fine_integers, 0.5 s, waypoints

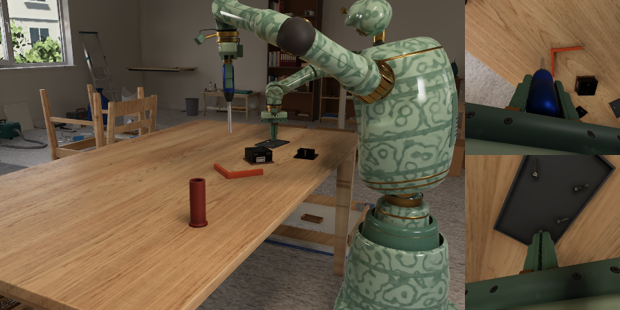R 587 -270 19, 0 -1 -100, 83 55 -1, 2. L 505 363 316, -1 -2 -100, 50 -86 1, 34. Base. Camera -71 1533 427, 42 -87 -25, -90 -43 0
58716,-26958,1890,14819,27670,-117,199,50540,36325,31633,30161,8145,-310,3439,0,0,0

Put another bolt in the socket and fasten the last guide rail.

57542,-22876,6313,16975,26598,2017,336,52819,26449,29311,28371,7655,-2432,7,0,0,0
